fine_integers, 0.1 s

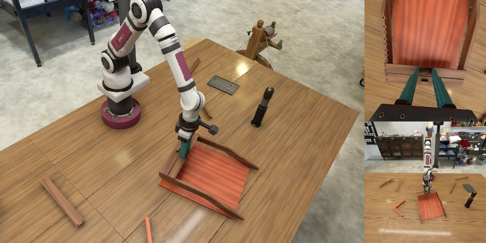R 369 -10 89, 0 0 -100, 28 -96 0, 34. Camera 682 -484 829, -41 56 -72, 75 65 8
36935,-975,8927,-31077,-4448,-28,3382

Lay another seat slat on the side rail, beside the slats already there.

36936,-976,9127,-31065,-4434,-28,3382
